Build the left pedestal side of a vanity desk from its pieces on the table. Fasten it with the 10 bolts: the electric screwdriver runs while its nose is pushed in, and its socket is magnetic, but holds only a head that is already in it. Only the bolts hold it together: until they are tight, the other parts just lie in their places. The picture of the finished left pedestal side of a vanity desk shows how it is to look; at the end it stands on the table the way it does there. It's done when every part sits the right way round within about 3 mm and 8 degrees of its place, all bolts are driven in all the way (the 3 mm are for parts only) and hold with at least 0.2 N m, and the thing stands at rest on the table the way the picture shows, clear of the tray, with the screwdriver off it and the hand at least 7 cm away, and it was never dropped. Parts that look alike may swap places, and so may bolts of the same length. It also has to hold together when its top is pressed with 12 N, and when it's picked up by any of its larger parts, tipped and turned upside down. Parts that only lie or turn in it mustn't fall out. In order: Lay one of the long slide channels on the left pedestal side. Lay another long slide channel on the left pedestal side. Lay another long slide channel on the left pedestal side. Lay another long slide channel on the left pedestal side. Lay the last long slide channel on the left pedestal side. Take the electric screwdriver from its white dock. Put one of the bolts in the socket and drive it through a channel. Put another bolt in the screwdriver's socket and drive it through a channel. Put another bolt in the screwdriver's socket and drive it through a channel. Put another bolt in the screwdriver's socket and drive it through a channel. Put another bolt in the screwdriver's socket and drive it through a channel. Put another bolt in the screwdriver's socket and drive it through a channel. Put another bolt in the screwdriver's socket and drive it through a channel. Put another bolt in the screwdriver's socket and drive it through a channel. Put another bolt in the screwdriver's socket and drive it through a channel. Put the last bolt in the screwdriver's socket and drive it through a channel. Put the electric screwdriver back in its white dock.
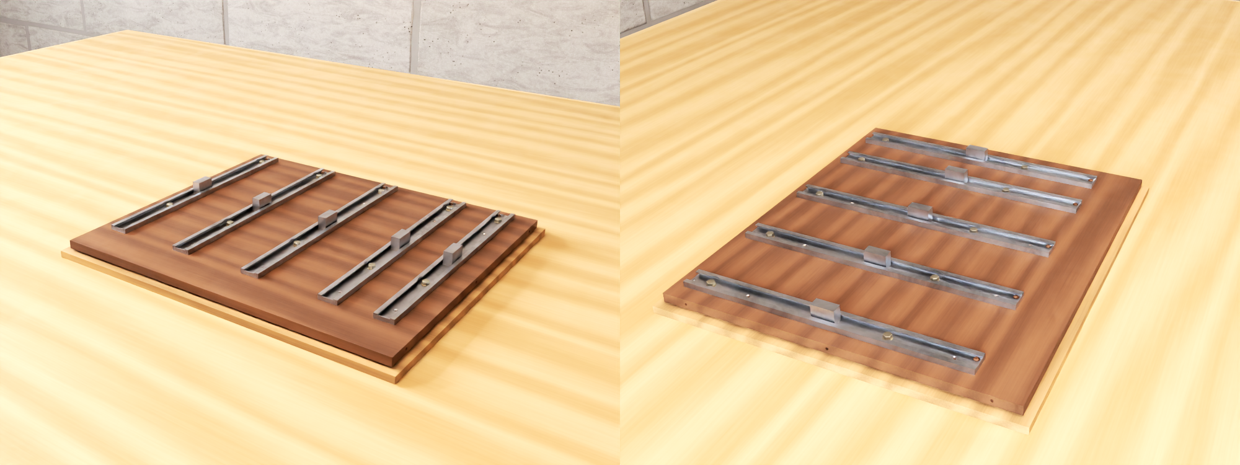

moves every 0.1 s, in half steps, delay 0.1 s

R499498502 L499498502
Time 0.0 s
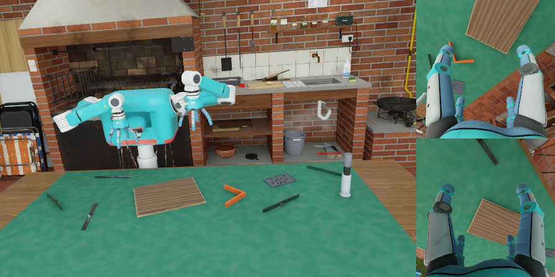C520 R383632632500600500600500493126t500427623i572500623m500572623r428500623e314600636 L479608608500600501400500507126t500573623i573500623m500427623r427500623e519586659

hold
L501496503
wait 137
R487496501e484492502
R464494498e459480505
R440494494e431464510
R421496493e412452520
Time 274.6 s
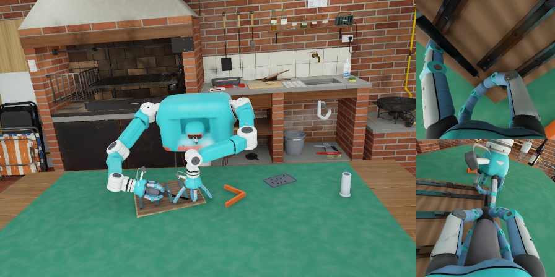C520 R434679577594535505487548413023t500483623i516500623m500519622r480500623e370649645 L470693579491600498473500596000t500505610i587500616m500496610r413500616e540630611

R480470502t498516491i481509490m492469479r533508478 L506470502t500504501i507500495m500495501r493500495
R475456507500500506500t498516491i481509490m492469479r533508478 L518452508500498500500t500506501i509500493m500493502r491500493
R482448512499500517500t498516491i481509490m492469479r533508478 L532444516501492498500
R506440522499500534500t498516491i481509490m492469479r533508478 L549446527503476499500m500496501
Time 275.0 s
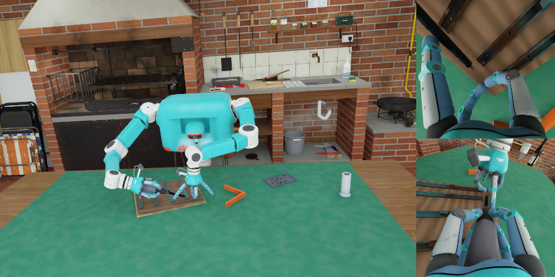C520 R431675577593535505487548413023t500483623i516500623m500519622r480500623e366647646 L471689579491600498473500596000t500507611i591500613m500494610r409500613e543627610

R533436531498498551500t498516491i481509490m492469479r533508478 L565458536504454500500i502500498r497500497
R556432536499498565500t498516491i481509490m492469479r533508478e488394471 L583474539506430500500
R566432538499500571500t498516491i481509490m492469479r533508478 L592488540508414501500r497500497
R570434536500500574500t498516491i481509490m492469479r533508478 L597496543509404499500r497500497
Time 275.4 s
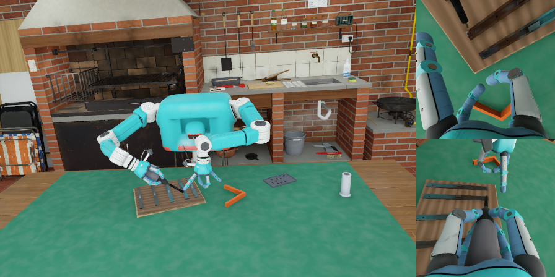C520 R435662583575566506471540413023t500483623i516500623m500519622r480500623e360631643 L485679586493600498443498582009t500511611i596500609m500489611r406500611e558623611

R568440535498500573500t498516491i481509490m492469479r533508478 L597498543509402499500
R565448536497500570500t498516491i481509490m492469479r533508478 L596498540509400499500
R561458536497502564500t498516491i481509490m492469480r533508478 L597498538509400499500
R547480528498502547500t498517491i481509490m492470480r533508478 L595496537507400499500
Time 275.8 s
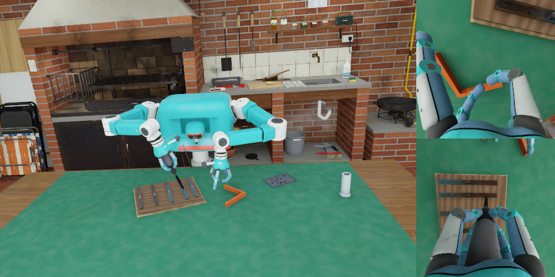C520 R449651591529596505455518412023t500483623i516500623m500519622r480500623e376607632 L506678594494600499403494522009t500511611i596500608m500489611r406500611e579624618

R532498518498500532500t498517491i481509490m492470480r533508478 L595494537507400499500
R516510509500500515500t498516491i481509490m492469480r533508478 L593498537507400499500
R507512505t498517491i481509490m492469480r533508478 L594500539505400498500
R501506503t498517491i481509490m492470480r533508478 L594500544505402498500
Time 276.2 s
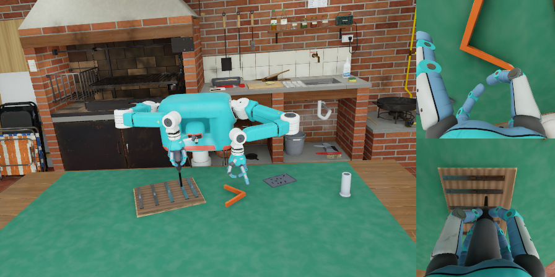C520 R456651595503600504452505413023t500483623i516500623m500519622r481500623e391600628 L527678602495600500414495450009t500511611i596500608m500489611r406500611e597621631

Rt498517491i481509490m492470480r533508478 L594498546505402498500
Rt498517491i481509490m492469480r533508478 L596500546505400498500
Rt498517491i481509490m492470480r533508478 L596502546503400499500
Rt498517491i481509490m492470480r533508478 L595502542503400499500
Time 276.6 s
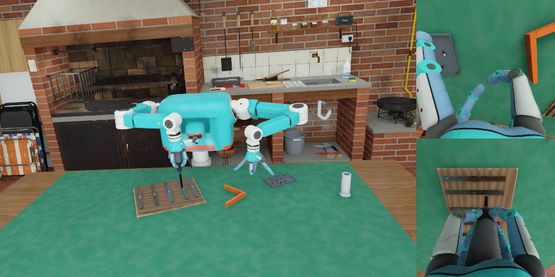C520 R456652595503600504452505413023t500483623i516500623m500519622r481500623e391601628 L548679611496600500471499404009t500511611i596500608m500489611r406500611e612613648

Rt498517491i481509490m492470480r533508478 L598500541503400497500
Rt498517491i481509490m492470480r533508478 L596498540503402497500
Rt498517491i481509490m492470480r533508478 L588500539503406499500
Rt498517491i481509490m492470480r533508478 L579508535501420498500
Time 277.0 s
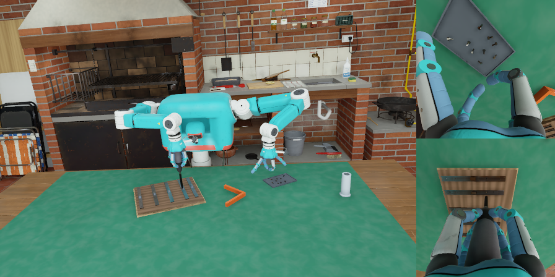C520 R456652595503600504452505413023t500483623i516500623m500519622r481500623e391601628 L569680620498600500544501410009t500511611i596500608m500489611r406500611e618599667

Rt498517491i481509490m492470480r533508478 L570520529501440498500
Rt498517491i481509490m492470480r533508478 L552532522501464498500
Rt498517491i481509490m492470480r533508478 L535538515500484500500
Rt498517491i481509490m492470480r533508478 L522534509500496500500
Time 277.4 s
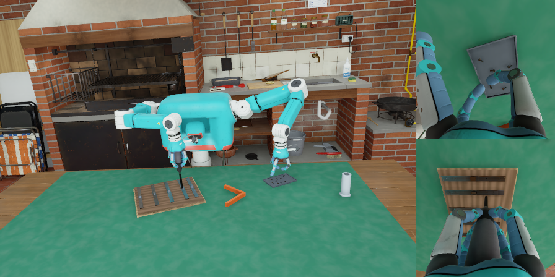C520 R456652595503600504452505413023t500483623i516500623m500519622r481500623e391601628 L584685626499600500580501439009t500511611i596500608m500489611r406500611e617590676

Rt498517491i481509490m492470480r533508478 L512524507
Rt498517491i481509490m492470480r533508478 L505510504
Rt498517491i481509490m492470480r533508478
Rt498517491i481509490m492470480r533508478
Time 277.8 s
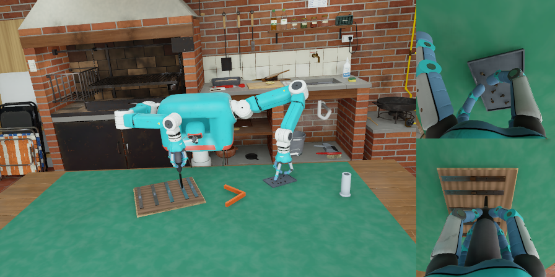C520 R456652595503600504452505413023t500483623i516500623m500519622r481500623e391601628 L587691628499600500581501441009t500511611i596500608m500489611r406500611e618591675

Rt498517491i481509490m492470480r533508478
Rt498517491i481509490m492470480r532508478
Rt498517491i481509490m492470480r532508478
Rt498517491i481509490m492470480r533508478
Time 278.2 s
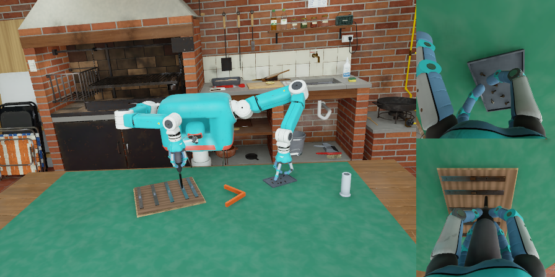C520 R456652595503600504452505413023t500483623i516500623m500519622r480500623e391601628 L587691628499600500581501441009t500511611i596500608m500489611r406500611e618591675

Rt498517491i481509490m492470480r533508478
Rt498517491i481509490m492470480r533508478
Rt498517490i481509489m492470479r532508478
Rt498517490i481509489m492470479r532508478
Rt498517491i481509490m492470480r533508478
Rt498517491i481509490m492470480r533508478
Rt498517491i481509490m492470480r532508478
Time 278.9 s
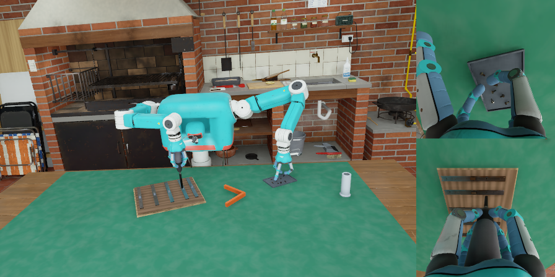C520 R456652595503600504452505413023t500483623i516500623m500519622r480500623e391601628 L587691628499600500581501441009t500511611i596500608m500489611r406500611e618591675

Rt498517490i481509489m492470479r532508478
Rt498517491i481509490m492470480r532508478
R503498503t498517491i481509490m492470480r533508478
R509508504t498517491i481509490m492470480r533508478e507500499
R512516503t498517491i481509490m492470480r532508478
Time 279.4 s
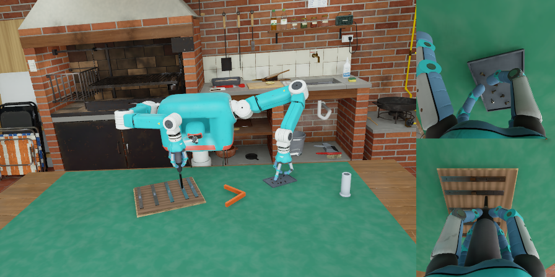C520 R457653595503600504452505413023t500483623i516500623m500519622r480500623e391601628 L587690628499600500581501441009t500511611i596500608m500489611r406500611e618591675

R510514502t498517490i481509489m492470480r532508478
R506508502t498517490i481509489m492470480r533508478
Rt498517491i481509490m492470480r533508478
Rt498517490i481509489m492470479r532508478
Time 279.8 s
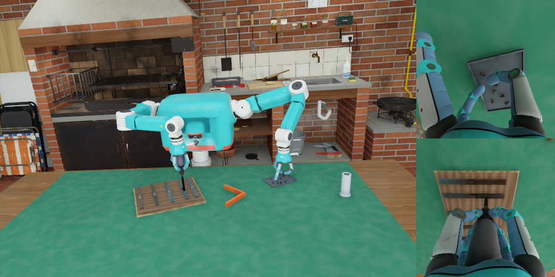C520 R458656595503600504452505413023t500483623i516500623m500519622r480500623e392602628 L587691628499600500581501441009t500511611i596500608m500489611r406500611e618591675

Rt498517490i481509489m492470479r532508478
Rt498517490i481509489m492470479r532508478
Rt498517491i481509489m492470480r532508478
Rt498517491i481509489m492470480r532508478
R499498502t498517491i481509490m492470480r532508479
R499504502t498517490i481509489m492470479r532508478
R501510503t498517491i481509490m492470480r532508478
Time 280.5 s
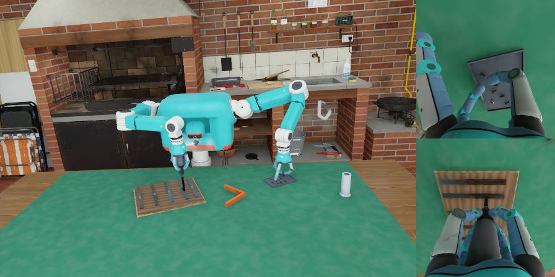C520 R458656595503600504452505413023t500483623i516500623m500519622r480500623e392602628 L587691628499600500581501441009t500511611i596500608m500489611r406500611e618591675

R501514503t498517490i481509489m492470480r532508478
R499514502t498517490i481509489m492470480r532508478
R499512502t498517490i481509489m492470480r532508478
Rt498517491i481509490m492470480r532508479
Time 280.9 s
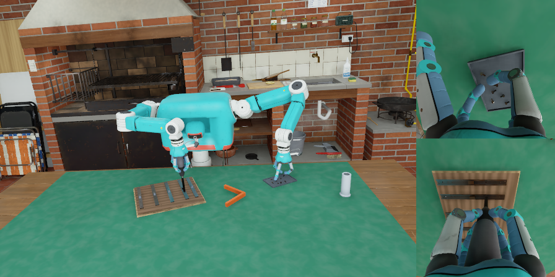C520 R458659595504600503452505413023t500483623i516500623m500519622r481500623e392604627 L587690628499600500581501441009t500511611i596500608m500489611r406500611e618591675

R501502503t498517491i481509490m492470480r532508479
R500504504t498517491i481509490m492470480r532508479
R498506504t498517491i481509490m492470480r532508479
R497506501t498517491i481509490m492470480r532508479
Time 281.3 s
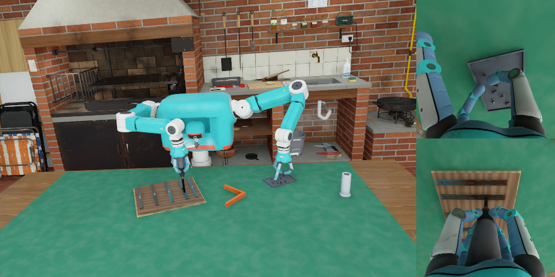C520 R459659596503600503452505413023t500483623i516500623m500519622r481500623e392604627 L587691628499600500581501441009t500511611i596500608m500489611r406500611e618591675

R498506499t498517491i481509490m492470480r532508479
R500506500t498517491i481509490m492470480r532508479
R499506502t498517491i481509490m492470480r532508479
Rt498517491i480509490m492470480r532508479
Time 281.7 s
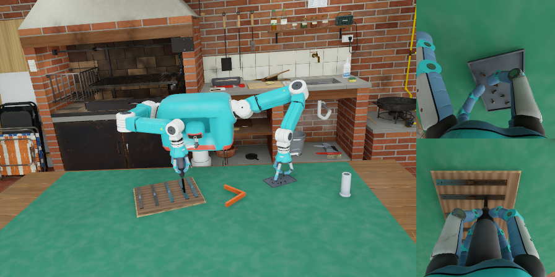C520 R458660595504600503452505413023t500483623i516500623m500519622r481500623e392604627 L587691628499600500581501441009t500511611i596500608m500489611r406500611e618591675

Rt498517491i480509490m492470480r532508479
Rt498517491i480509490m492470480r532508479e499552497
R499506502t498517491i480509489m492470480r532508479
R499508502t498517491i480509489m492470480r532508479
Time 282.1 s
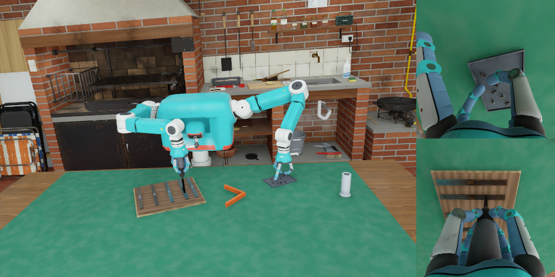C520 R458660595504600503452505412023t500483623i516500623m500519622r481500623e392608627 L588691628499600500581501441009t500511611i596500608m500489611r406500611e618592675

Rt498517491i480509489m492470480r532508479
R499508502t498517491i480509489m492470480r532508479
Rt498517490i480509489m492470480r532508479
Rt498517490i480509489m492470480r532508479
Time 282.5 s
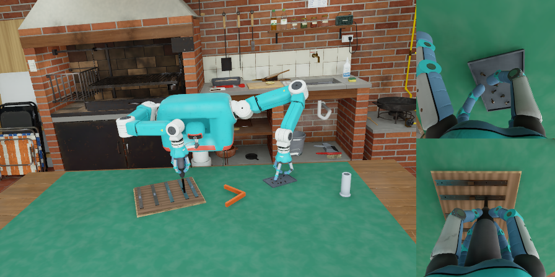C520 R459660596504600503452505413023t500483623i516500623m500519622r481500623e392611627 L587690628499600500581501441009t500511611i596500608m500489611r406500611e618591676

Rt498517490i480509489m492470480r532508479
Rt498517491i480509489m492470480r532508479
R499508502t498517491i480509489m492470480r532508479 L499502502
Rt498517491i480509489m492470480r532508479 L500506504
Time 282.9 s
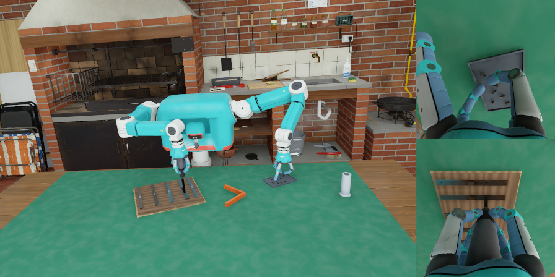C520 R458660596504600503452505413023t500483623i516500623m500519622r481500623e392611627 L587690628499600500581501441009t500511611i596500608m500489611r406500611e618592676

Rt498517491i480509489m492470480r532508479 L502508505
Rt498517491i480509489m492470480r532508479 L503508503
R498508499t498517490i480509489m492470480r532508479 L501508503
Rt498517490i480509489m492470480r532508479 L502508501
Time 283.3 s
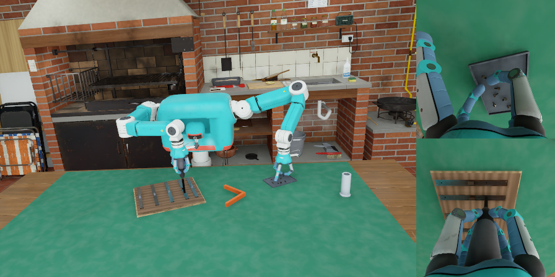C520 R458660596504600503452505413023t500483623i516500623m500519622r481500623e392611627 L588693628499600500581501441009t500511611i596500608m500489611r406500611e618593675

Rt498517490i480509489m492470480r532508479 L500506500
Rt498517491i480509489m492470480r532508479 L499506502
R499508502t498517491i480509489m492470480r532508479 L499506502
Rt498517491i480509489m492470480r532508479 L500506500
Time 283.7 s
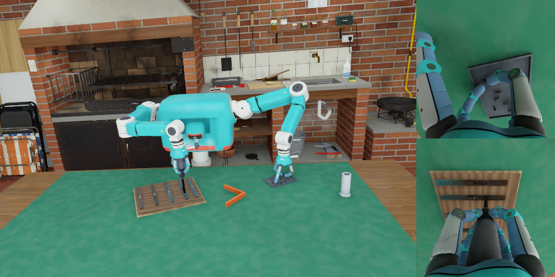C520 R458661595504600503452505413023t500483623i516500623m500519622r481500623e392611627 L588695629499600500581501441009t500511611i596500608m500489611r406500611e618594674

Rt498517491i480509489m492470480r532508479 L500496500
Rt498517491i480509489m492470480r532508479
Rt498517491i480509489m492470480r532508479
Rt498518490i479509488m492469479r531508479 L499498502
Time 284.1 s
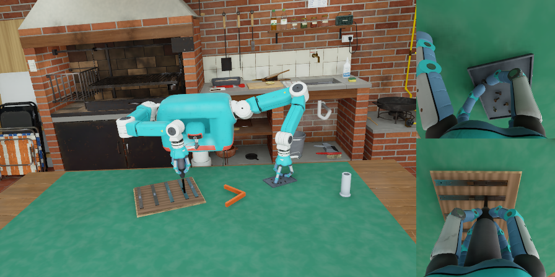C520 R459661595504600503452505412023t500482623i517500623m500518622r481500622e392611627 L588695629499600500581501441009t500511611i596500608m500489611r406500611e618594674

Rt498518490i478509488m492471481r531508480
Rt498518490i478508488m492471481r531508480
Rt498518490i478508488m492470481r531508480
Rt498518490i478508488m492470480r531508480
R497508501t498519490i478508488m492470480r531508480 Lt500495500m500504501r498500498
Rt498519490i478508488m492470481r531508481
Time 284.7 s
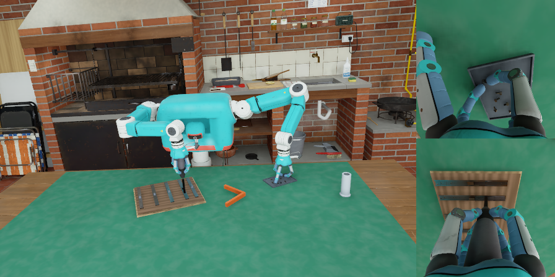C520 R459661595504600503452505413023t500482623i518500623m500518622r481500622e392611627 L588695629499600500581501441009t500511611i596500608m500489611r406500611e618594674

Rt498519490i478508488m492471481r531508481 Lt500495500m500504500
Rt498519490i478508488m492471481r531508480 Lt500495500m500505500
Rt498519490i478508488m492470481r531508481 Lt500499499m500502498
Rt498519490i478508488m492470481r531508481 Lt500498498i497500503m500504497r499500499
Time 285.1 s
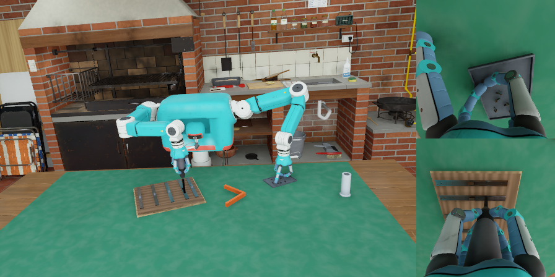C520 R459661596504600503452505413023t500482623i518500623m500518622r481500622e392611627 L588695629499600500581501441000t500506611i596500608m500493611r407500611e618594674

Rt498519490i477508488m492470481r531508481 Lt500498498i496500504m500504497r501500500
Rt498519489i477508487m492471481r531508480 Li495500504r501500501
Rt498519489i477508487m492471481r530508480 Li496500503
Rt498519489i477508487m492471481r530508480 Lm500504498r500500499
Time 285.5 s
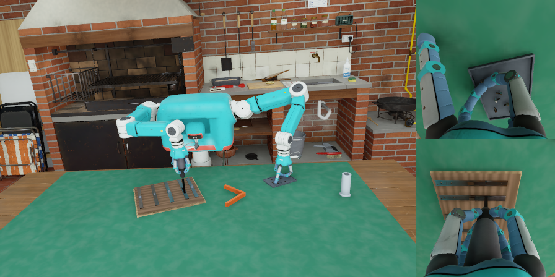C520 R459661596504600503452505413023t500482623i518500623m500518622r481500622e392611627 L588695629499600500581501441000t500505611i593500611m500494611r409500613e618594674

Rt498519489i477508487m492471481r530508480 Li496500503r501500500
Rt498519489i477508487m492471481r530508481 Li496500503
Rt498519489i477508487m492471481r530508481 Lr504500503
Rt498519489i477508487m492471481r530508481
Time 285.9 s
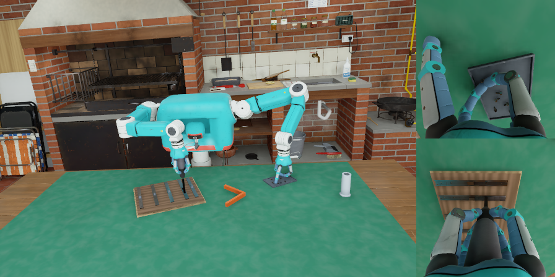C520 R459661596504600503452505413023t500482623i518500623m500518622r481500622e392611627 L588695629499600500581501441000t500506611i589500614m500494611r409500613e618594674

Rt498519489i477508487m492471481r530508481
Rt498519489i477508487m492471481r530508481 Lt500497498
Rt498519489i477507487m492471482r530508481 Lr503500502
Rt498519489i477507487m492471482r530508481
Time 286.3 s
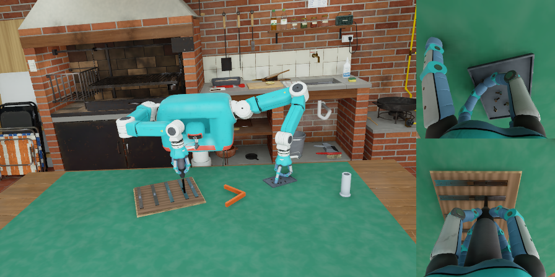C520 R459661596504600503452505413023t500482623i518500623m500518622r481500622e392611627 L588695629499600500581501441000t500506611i588500615m500494611r411500614e618594674

Rt498519489i477507486m492471481r530508481
Rt498519489i477507486m492471481r530508481
Rt498519489i477507487m492471482r530507481
Rt498520489i477507487m492471482r530507481
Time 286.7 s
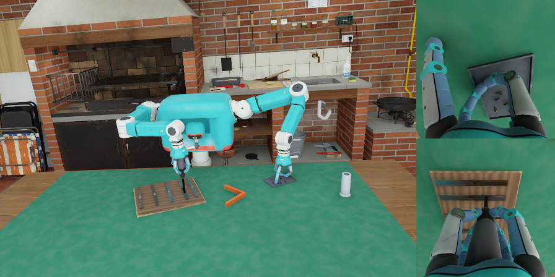C520 R458661595504600503452505413023t500482623i517500623m500518622r481500622e392611627 L588695629499600499581501441000t500505611i588500615m500494611r411500614e618594674

Rt498520489i477507487m492471482r530507481
Rt498520489i477507487m492471482r530507481
Rt498520489i476507487m492471482r530507481
Rt498520489i476507487m492471482r530507482
Rt498520489i476507487m492471482r530507482
Rt498520489i476507487m492471482r530507482
Rt498520489i476507486m492471482r530507481
Rt498520489i476507486m492471482r530507481
Rt498520488i476507486m492471482r530507481
Rt498520488i476507486m492471482r530507481
Rt498520489i476507487m492471483r530507482
Rt498520489i476507487m492472483r530507482
Rt498520489i476507486m493471482r530507482
Rt498520489i476507486m493470481r530507481
Rt498520489i476507486m493470481r530507481 L500496500
R499500502t498520489i476507486m493471482r530507482 L498488499
R499492502t498520489i476507486m493471482r530507482 L496474498
R497476501t498520488i476507486m493471481r530507481 L488456493
R494462500501500498500t498520488i476506486m493470481r531507480 L479442489500502500500
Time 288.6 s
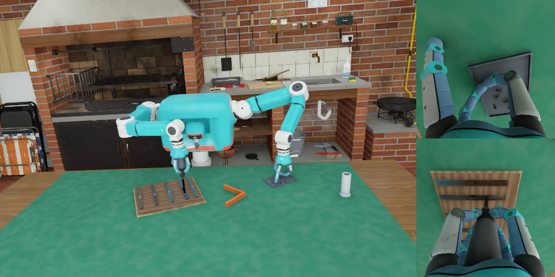C520 R459660596503600504452505413023t500482623i517500623m500518622r481500622e392611627 L587693629499600500581501441000t500505611i587500616m500494611r413500615e618593675

R483452495499500487500t498520488i476506485m493469479r533507478 L464440487500514500500
R465464490500500474500t498520489i476506486m493469480r532507479 L451446482500530500500
R441490480501500455500t498520488i475506486m493470480r531507480 L432462472499552502500
R426516469503500441500t498521489i475506486m493470481r530507481 L421478467499574502500
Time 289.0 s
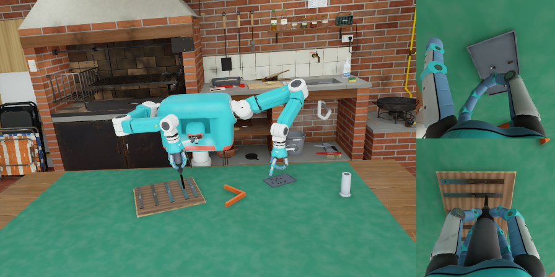C520 R455653594513599504452509413023t500482623i518500623m500518622r481500623e385609629 L580681625499600500573501432000t500505611i587500616m500494611r413500616e617590675

R415532465502500432500t498521488i475506485m493470480r531507480 L415490465497588501500
R413538464502500427500t498521488i475506485m493470480r531507479 L413494464497594503500
R411538463500500426500t498521488i475506485m493469480r531507480 L412496461497596503500
R415538465500500428500t498521488i475506485m493470480r531507480 L408496460497598501500
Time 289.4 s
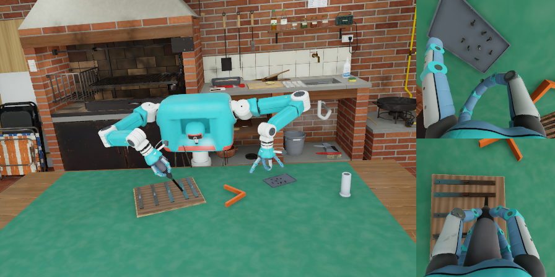C520 R438659587559581506463533413023t500482623i517500623m500518622r481500623e363628640 L562679618497600500519500402000t500505611i587500616m500494611r413500616e617605662

R430538471501502435500t498521488i475506485m493470480r531507480 L408496462496598500500t500498499
R453540478500502444500t498521488i475506485m493470480r531507480 L405496463495598502500
R493542486498500464500t498521488i475506486m493470481r531506481 L408496466495596502500
R525548491499498482500t498521488i475506486m493470481r531506481 L407498463495598502500
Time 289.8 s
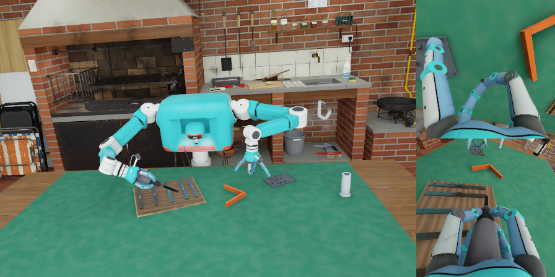C520 R425666580588548505480546414023t500482623i517500623m500518622r481500623e361646649 L544678610496600500456498410000t500505611i587500616m500494611r413500616e608621643

R545542491500498494500t498521488i475506485m493470481r531506480 L407498463495598502500
R546534493501500498500t498521488i475506485m493470480r532506479 L406500461493598501500
R536520498t498521488i475506485m493470480r532506479 L406498461493596501500
R523512501t498521487i475506485m493470480r532506479e509502495 L408498462493598501500
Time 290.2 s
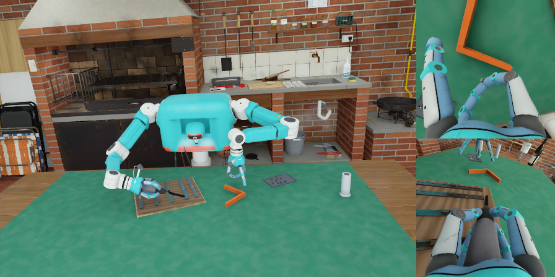C520 R431676578594535505487548413023t500482623i517500623m500518622r481500623e369652646 L521679600494600500404494471000t500505612i587500616m500494611r413500616e592628627

Rt498521487i475506485m493470480r531506479 L410498462491598501500
Rt498521487i475506485m493470480r531506479 L411500463491598501500
R501496503t498521488i475506485m493470481r532506480 L411498465491596501500
Rt498521488i475506485m493470481r531506480 L411496465491596501500
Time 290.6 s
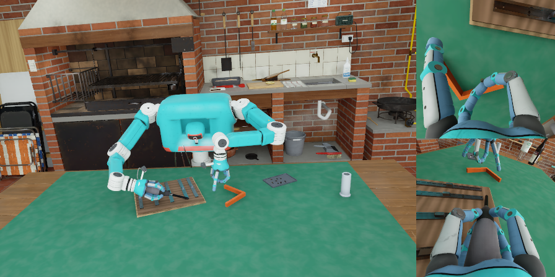C520 R434679577593535505486548413023t500483623i517500623m500519622r481500623e370652646 L501679592493600499410494543000t500505612i587500616m500494611r413500616e573629616

Rt498521488i475506485m493470481r531506480 L414500466491590501500
Rt498521488i475506485m493470481r531506480 L420508469493582501500t500497498
Rt498521488i475506485m493470481r531506480 L431520473493562501500
Rt498521488i475506485m493470481r531506480 L443528476495538502500
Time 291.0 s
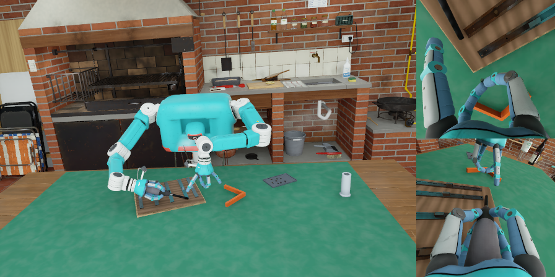C520 R434679577593535505486548413023t500483623i517500623m500519622r481500623e370652646 L482680584492600499456498590000t500505612i587500616m500494611r413500616e554627611

Rt498521488i475506485m493470481r531506480 L456534480497518501500
Rt498521488i475506485m493470481r531506480 L468534484
Rt498521488i475506485m493470481r531506480 L479526489
Rt498521488i475506485m493470481r531506480 L487518495
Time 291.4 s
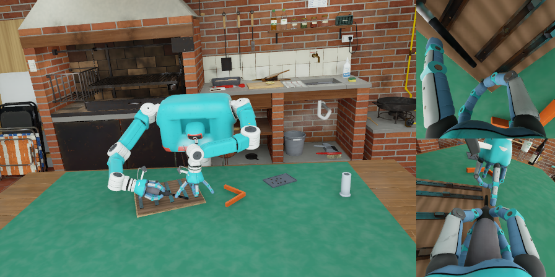C520 R434679577593535505486548413023t500483623i517500623m500519622r481500623e370652646 L472688579491600498473499596000t500505612i587500616m500494611r413500616e542630611

Rt498521488i475506485m493470481r531506480 L494512498
Rt498521488i475505485m493470481r531506480 L499512502
Rt498521488i475505485m493470481r531506480 L501508503
Rt498521488i475505485m493470481r531506480 L501504503
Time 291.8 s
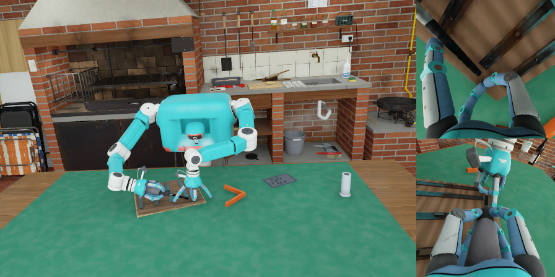C520 R434679577593535505486548413023t500483623i517500623m500519622r481500623e370652646 L470692578491600498473499596000t500505612i587500616m500494611r413500616e540632611

Rt498521488i474505485m493470481r531506480 L502502501
Rt498521488i474505485m493470481r531506480
Rt499521488i474505485m493470481r531506480
Rt499521488i474505485m493470481r531506480
